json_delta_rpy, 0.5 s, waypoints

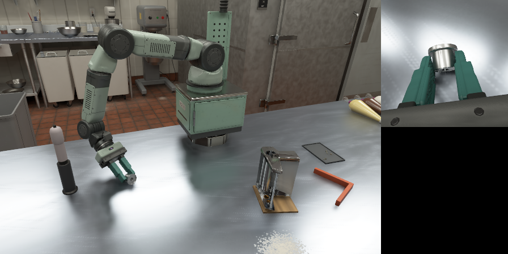R 212 -410 24, 69 43 -58, 52 -85 -1, 29. Camera 975 -466 579, -84 32 -44, 35 94 1

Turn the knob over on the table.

{"arm": {"position": {"x": -0.4, "y": -0.2, "z": 0.5}, "grip": 0.47}}
